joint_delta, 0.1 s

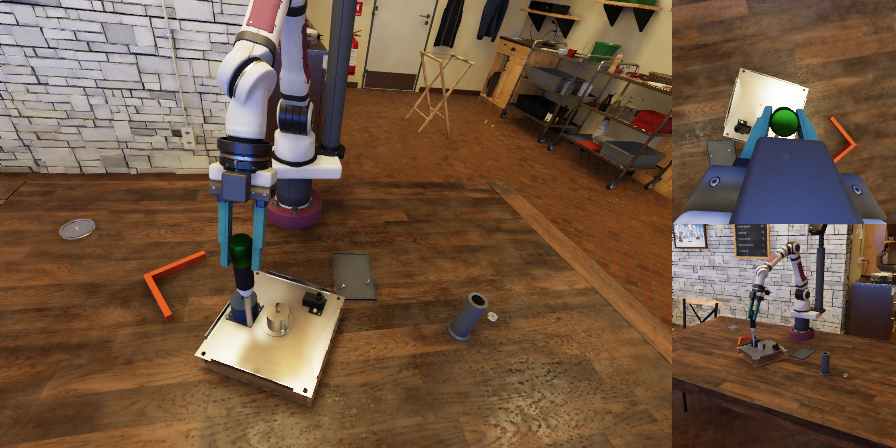R joints 15 13 109 -12 45 -12, 418 -111 988, 33 -9 -94, -26 -97 0, 34. Camera 755 -66 1329, -75 20 -62, 17 98 11

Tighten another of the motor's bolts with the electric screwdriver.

R501495497499508496467
